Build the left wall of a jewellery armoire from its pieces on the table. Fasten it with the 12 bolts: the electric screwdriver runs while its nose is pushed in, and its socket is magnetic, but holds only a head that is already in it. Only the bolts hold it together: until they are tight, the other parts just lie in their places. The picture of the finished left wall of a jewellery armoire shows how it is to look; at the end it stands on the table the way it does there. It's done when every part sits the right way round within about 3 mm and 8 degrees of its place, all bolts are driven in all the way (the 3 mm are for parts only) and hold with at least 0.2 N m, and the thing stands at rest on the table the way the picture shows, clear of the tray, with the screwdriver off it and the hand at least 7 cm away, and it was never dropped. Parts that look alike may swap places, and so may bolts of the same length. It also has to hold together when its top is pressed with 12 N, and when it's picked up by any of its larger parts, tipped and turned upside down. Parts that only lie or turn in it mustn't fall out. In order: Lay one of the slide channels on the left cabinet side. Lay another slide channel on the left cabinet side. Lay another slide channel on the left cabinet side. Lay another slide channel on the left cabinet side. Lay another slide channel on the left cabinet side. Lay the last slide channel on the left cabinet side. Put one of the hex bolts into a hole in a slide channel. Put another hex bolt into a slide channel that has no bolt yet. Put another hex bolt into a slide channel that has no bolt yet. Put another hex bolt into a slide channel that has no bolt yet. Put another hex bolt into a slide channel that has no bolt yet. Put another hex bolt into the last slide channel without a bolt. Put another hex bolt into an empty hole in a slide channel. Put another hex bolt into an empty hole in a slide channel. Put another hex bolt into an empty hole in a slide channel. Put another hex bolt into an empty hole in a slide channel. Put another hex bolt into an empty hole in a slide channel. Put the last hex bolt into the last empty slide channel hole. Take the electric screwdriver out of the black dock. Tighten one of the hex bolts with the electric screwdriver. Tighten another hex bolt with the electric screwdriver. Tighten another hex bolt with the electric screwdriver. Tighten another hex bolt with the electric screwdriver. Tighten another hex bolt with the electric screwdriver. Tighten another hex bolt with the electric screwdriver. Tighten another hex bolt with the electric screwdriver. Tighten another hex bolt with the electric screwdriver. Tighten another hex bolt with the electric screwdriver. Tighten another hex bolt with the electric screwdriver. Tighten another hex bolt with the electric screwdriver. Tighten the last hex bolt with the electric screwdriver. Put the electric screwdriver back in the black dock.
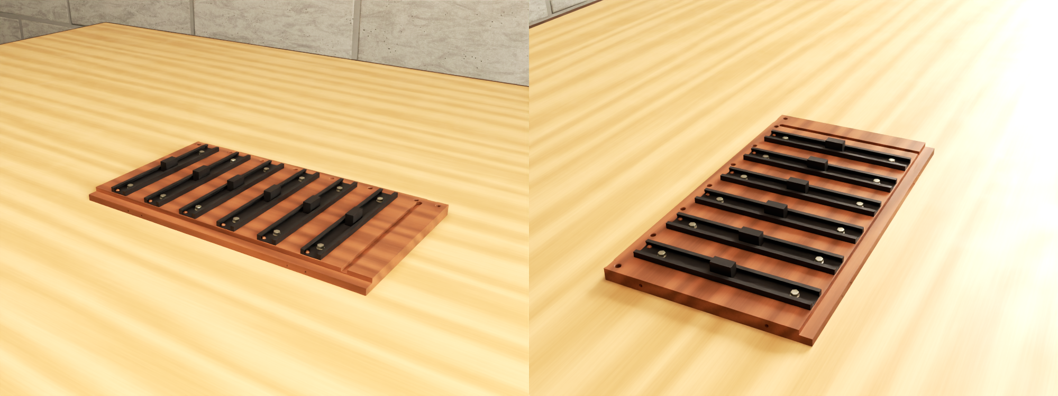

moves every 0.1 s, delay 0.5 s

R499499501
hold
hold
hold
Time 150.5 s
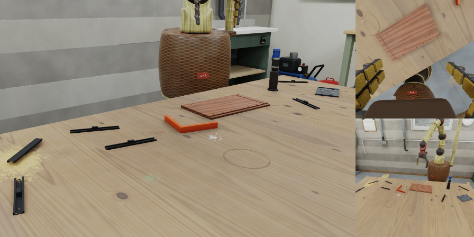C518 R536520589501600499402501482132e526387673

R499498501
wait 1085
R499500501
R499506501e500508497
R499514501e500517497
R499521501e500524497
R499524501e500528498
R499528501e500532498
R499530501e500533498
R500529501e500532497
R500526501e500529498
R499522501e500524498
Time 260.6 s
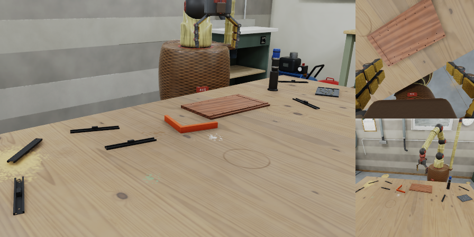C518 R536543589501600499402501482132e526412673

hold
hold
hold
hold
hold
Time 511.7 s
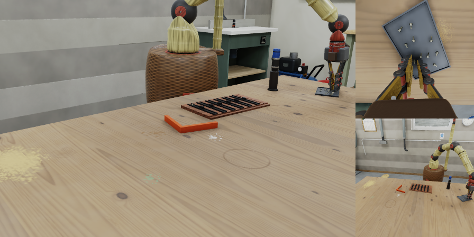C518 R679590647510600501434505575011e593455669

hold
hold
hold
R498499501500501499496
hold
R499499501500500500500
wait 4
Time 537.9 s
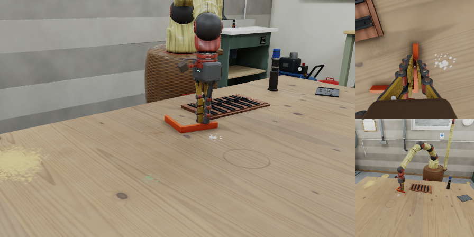C518 R524585515502600501545500411007e514456602

R499501502500502500500
R500510502500502500500
R500512501
R500509501
R500504502
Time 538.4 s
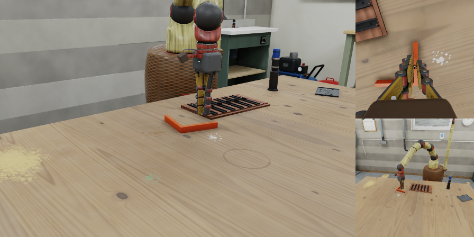C518 R524578515502600500544500410007e514452604

R500501502
hold
hold
R499498500
hold
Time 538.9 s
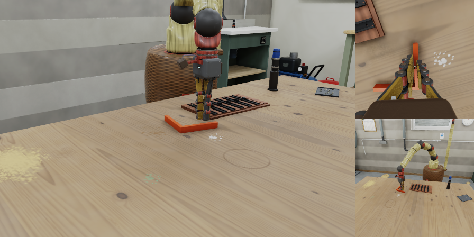C518 R524584515501600500542500409007e514454603

hold
hold
hold
hold
hold
hold
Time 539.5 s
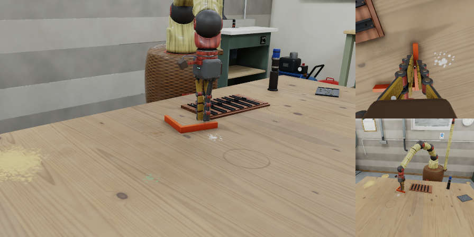C518 R524584515501600500542500409007e514454603

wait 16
R499500501
R499501502500499500500
R499503502500498500500
R499502501500498500500
R499502501
hold
R500500501
hold
hold
hold
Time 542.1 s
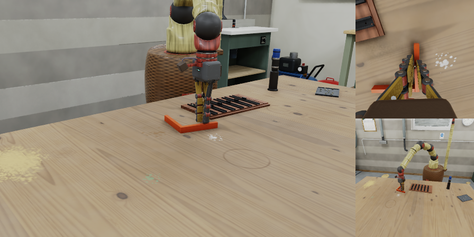C518 R523586515501600501544500410007e514455602

hold
hold
R499499501500500500508
hold
hold
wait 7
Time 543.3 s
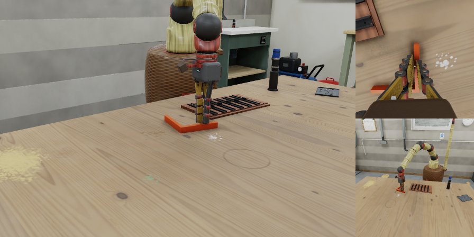C518 R523586516501600501544500410013e514456602

hold
R500498501
R500498501499500501500
R501496501498500504500
R501495501496500507500
R502495502495500511500
R502496502494500514500
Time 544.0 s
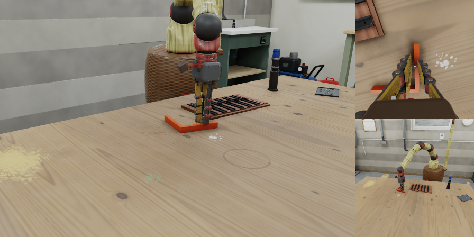C518 R523586516501600501544500410015e514456602

R502496501493500516500
R502496502492500517500
R503496502492501517500
R503496501492501516500
R502498501492500516500
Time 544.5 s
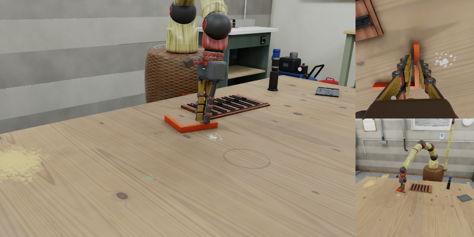C518 R524585516486599493545500410015e520453605

R501498501492500516500
R501498501492501517500
R502498501492501517500
R502499501492500517500
R501499500492500516500
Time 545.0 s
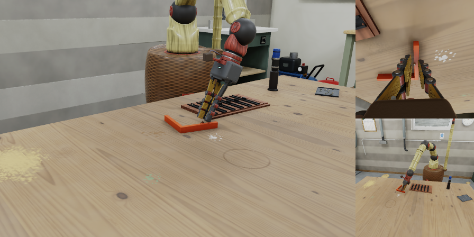C518 R526584516459589480544501410015e531454608

R501500501492501516500
R500500502492501516500
R500501502493500517500
R500500501492500517496
R500501501492500516500
